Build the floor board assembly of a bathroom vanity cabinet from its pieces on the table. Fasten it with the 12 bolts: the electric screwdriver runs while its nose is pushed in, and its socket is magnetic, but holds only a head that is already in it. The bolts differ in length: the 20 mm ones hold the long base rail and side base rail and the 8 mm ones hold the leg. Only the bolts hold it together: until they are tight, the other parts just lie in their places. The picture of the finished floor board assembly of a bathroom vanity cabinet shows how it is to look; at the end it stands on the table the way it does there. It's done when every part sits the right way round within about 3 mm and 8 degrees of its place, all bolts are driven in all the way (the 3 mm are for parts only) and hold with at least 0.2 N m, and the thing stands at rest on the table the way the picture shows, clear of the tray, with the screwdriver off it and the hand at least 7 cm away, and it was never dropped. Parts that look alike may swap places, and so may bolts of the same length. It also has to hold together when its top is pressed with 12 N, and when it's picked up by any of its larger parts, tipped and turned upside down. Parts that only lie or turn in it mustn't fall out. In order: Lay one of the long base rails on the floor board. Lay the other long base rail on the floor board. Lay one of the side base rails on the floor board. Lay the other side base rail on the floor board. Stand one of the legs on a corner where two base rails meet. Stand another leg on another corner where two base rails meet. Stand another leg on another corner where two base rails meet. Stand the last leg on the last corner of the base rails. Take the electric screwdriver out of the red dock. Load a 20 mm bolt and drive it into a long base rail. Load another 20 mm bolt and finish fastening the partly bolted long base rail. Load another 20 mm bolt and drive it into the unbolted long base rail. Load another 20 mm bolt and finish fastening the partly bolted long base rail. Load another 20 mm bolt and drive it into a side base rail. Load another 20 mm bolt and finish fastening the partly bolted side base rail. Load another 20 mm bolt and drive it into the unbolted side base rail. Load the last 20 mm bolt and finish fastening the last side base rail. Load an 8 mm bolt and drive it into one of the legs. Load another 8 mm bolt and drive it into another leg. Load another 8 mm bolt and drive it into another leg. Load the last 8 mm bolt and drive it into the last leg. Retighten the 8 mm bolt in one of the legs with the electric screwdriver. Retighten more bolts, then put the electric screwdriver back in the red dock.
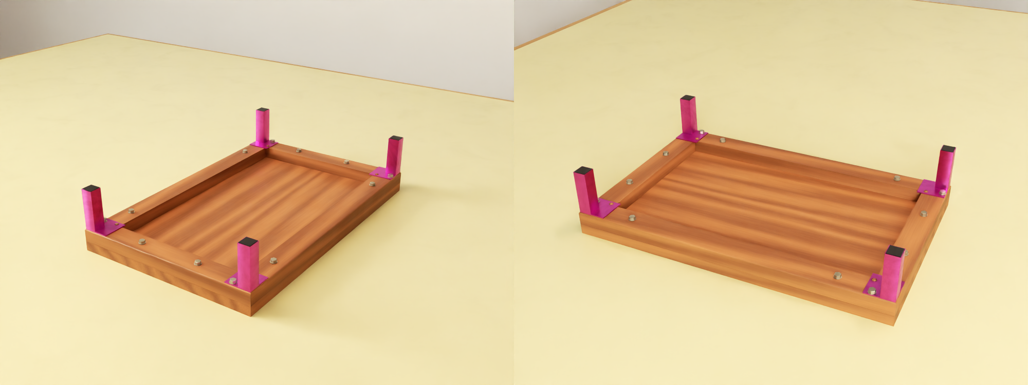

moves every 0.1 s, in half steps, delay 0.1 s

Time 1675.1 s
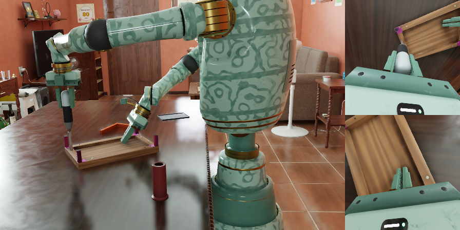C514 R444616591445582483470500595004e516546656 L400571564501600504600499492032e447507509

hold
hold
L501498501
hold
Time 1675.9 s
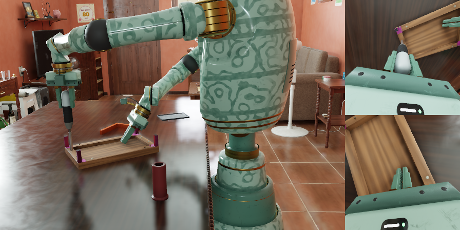C514 R444616591445582483470500595004e516546656 L400571564501600504600499492032e447507510

hold
hold
hold
hold
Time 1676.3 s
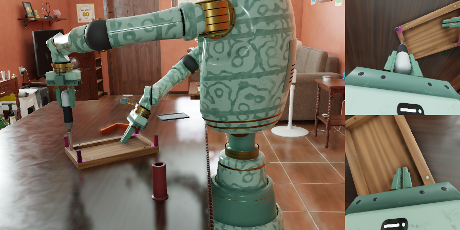C514 R444616591445582483470500595004e516546656 L400571564501600504600499492032e447507510

hold
hold
hold
L503500500
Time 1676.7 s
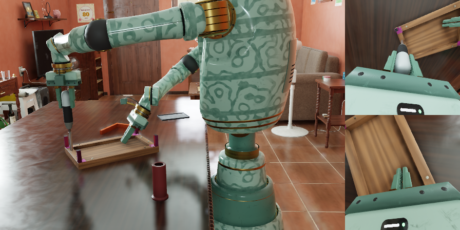C514 R444616591445582483470500595004e516546656 L400571564501600504600499492032e447507510

L501506501
L500510500
L500514500
hold
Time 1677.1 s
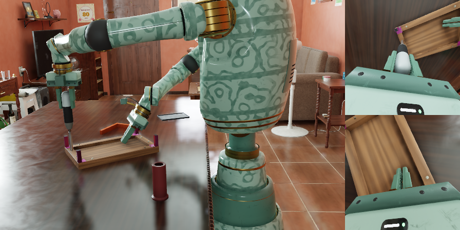C514 R444616591445582483470500595004e516546656 L400572564501600504600499492032e447508510

hold
L500510500
hold
L501510501
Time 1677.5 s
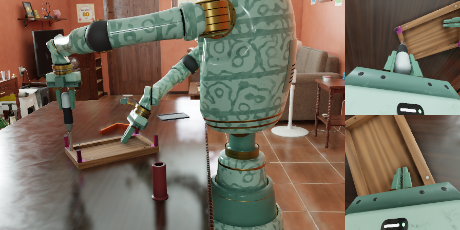C514 R444616591445582483470500595004e516546656 L400573564502600504600499493032e447508510

hold
L501510501
L500512500
hold
